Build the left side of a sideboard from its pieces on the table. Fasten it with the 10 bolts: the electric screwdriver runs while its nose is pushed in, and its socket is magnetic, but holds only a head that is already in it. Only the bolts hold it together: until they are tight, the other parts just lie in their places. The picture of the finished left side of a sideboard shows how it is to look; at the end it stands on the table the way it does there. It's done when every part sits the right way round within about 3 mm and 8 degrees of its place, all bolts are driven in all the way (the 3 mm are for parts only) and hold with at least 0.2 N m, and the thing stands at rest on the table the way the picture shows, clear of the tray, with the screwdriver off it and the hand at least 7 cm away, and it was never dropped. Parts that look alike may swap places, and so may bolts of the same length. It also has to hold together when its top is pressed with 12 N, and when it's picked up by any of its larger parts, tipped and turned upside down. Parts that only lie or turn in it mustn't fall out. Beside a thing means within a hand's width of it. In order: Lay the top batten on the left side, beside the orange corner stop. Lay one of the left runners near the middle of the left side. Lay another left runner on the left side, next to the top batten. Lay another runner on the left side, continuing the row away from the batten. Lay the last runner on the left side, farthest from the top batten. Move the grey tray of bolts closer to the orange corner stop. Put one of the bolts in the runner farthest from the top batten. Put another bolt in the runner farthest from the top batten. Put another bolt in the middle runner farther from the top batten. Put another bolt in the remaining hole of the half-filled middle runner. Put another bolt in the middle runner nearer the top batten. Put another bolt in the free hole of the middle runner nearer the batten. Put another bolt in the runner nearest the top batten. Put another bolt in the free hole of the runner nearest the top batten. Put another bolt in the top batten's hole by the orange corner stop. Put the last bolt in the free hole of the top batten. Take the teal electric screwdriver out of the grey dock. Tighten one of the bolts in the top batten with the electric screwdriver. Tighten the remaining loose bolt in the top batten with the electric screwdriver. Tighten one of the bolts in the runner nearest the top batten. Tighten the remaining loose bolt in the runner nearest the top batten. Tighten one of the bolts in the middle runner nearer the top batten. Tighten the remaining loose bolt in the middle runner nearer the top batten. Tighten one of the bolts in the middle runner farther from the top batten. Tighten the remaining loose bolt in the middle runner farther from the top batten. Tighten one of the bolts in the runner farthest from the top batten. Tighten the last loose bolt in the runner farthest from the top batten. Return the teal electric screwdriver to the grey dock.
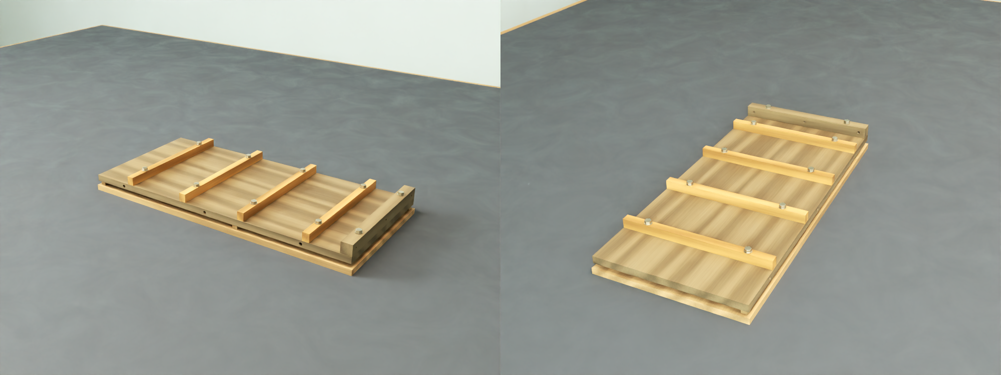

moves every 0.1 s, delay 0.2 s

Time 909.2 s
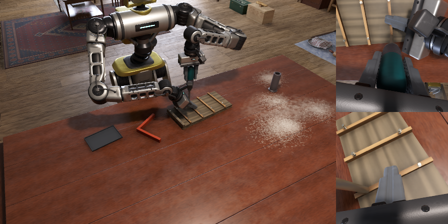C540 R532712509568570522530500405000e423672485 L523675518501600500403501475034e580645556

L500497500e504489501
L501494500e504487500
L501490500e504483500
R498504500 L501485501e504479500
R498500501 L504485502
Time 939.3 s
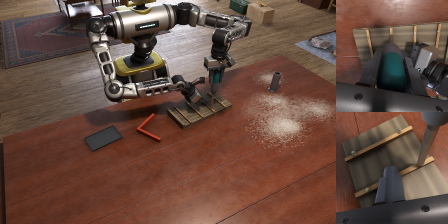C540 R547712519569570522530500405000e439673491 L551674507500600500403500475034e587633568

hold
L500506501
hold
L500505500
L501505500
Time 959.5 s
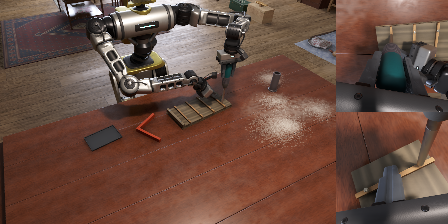C540 R562712529569569522530500405000e454673500 L567672517500600500403500475034e591634583

L501506500
hold
hold
hold
L500505500
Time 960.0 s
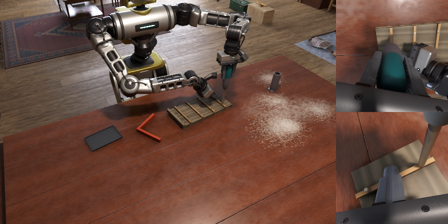C540 R562712529569569522530500405000e454673500 L567673517500600500403500475034e591635583

hold
hold
hold
L501505501
hold
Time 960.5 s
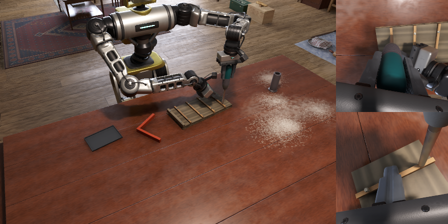C540 R562712529569569522530500405000e454673500 L566673517500600500403500475034e591635583

hold
L500505500
L500506500
hold
hold
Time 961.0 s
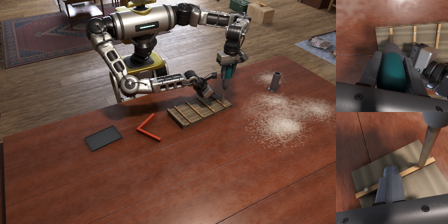C540 R562712529569569522530500405000e454673500 L566674517500600500403500475034e591635583

hold
hold
L501506501
hold
hold
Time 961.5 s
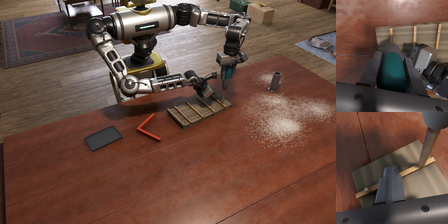C540 R562712529569569522530500405000e454673500 L566674517500600500403500475034e591635583

L500505500
hold
hold
L501506500
hold
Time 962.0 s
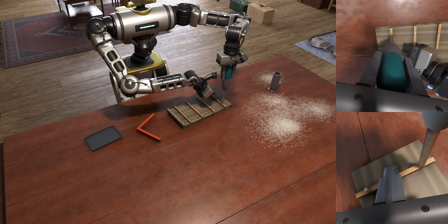C540 R562712529569569522530500405000e454673500 L566674517500600500403500475034e591635583

hold
L500505501
hold
hold
L501506500
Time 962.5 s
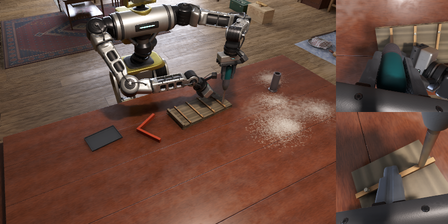C540 R562712529569569522530500405000e454673500 L566674517500600499403500475034e591635584

hold
hold
hold
hold
hold
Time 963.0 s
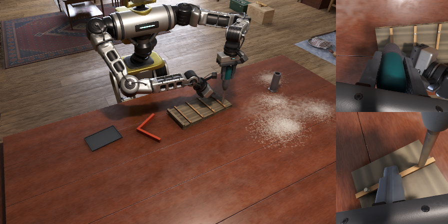C540 R562712529569569522530500405000e454673500 L567675517500600500403500474034e591635583

hold
hold
hold
hold
hold
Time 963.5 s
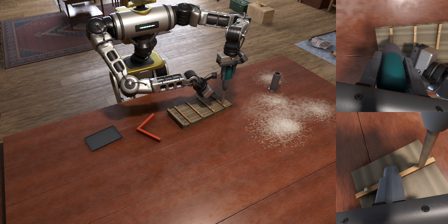C540 R562712529569569522530500405000e454673500 L566675517500600500403500475034e591635583

hold
L500506501
hold
L501505500
hold
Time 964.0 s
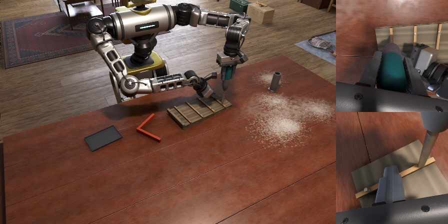C540 R562712529569569522530500405000e454673500 L566675517500600499403500475034e591635584

hold
L500505501
hold
L501506500
L501506500
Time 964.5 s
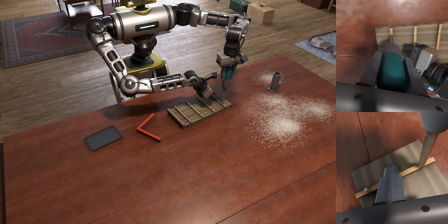C540 R562712529569569522530500405000e454673500 L566675517500600499403500475034e591635584

hold
hold
hold
hold
L500506501
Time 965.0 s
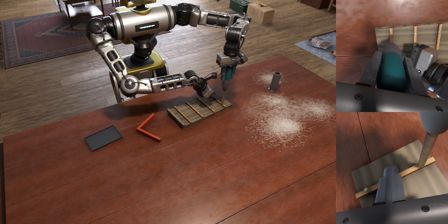C540 R562712529569569522530500405000e454673500 L566675517500600500403500475034e591635584

hold
L501506500
L501506500
hold
Le487554489
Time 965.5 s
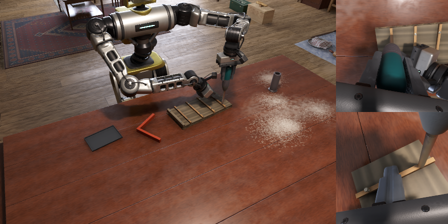C540 R562712529569569522530500405000e454673500 L566675517500600500403500474034e591635584

hold
hold
hold
hold
hold
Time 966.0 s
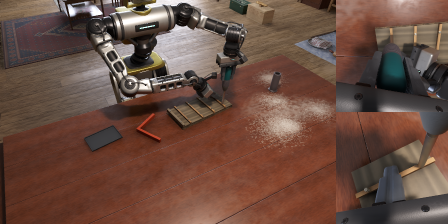C540 R562712529569569522530500405000e454673500 L566675517500600499403500475034e587648580

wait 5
L501504500
L501502501e501496502
L500499500
L500495500e503491500
L501491500
L502486501e503489499
